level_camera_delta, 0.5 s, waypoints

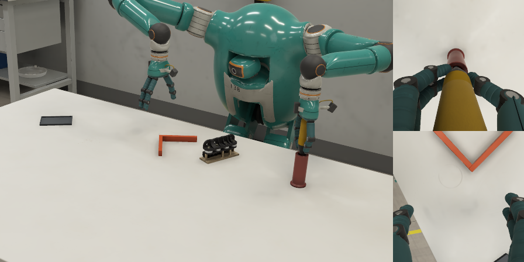R -101 643 1818, 1 100 0, -65 0 -76, 126, tips 0 -75 145, 12 74 147, -12 74 147. L 348 642 1477, 2 100 -4, 11 -4 -99, 21, tips 0 20 145, 12 -18 146, -12 -20 147. Base. Camera 772, 2 38 92, 100 -5 0

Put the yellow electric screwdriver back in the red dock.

R500500500499499499500i500499500 L500504500500500500486t500482492i500513495m500516494 B500500500
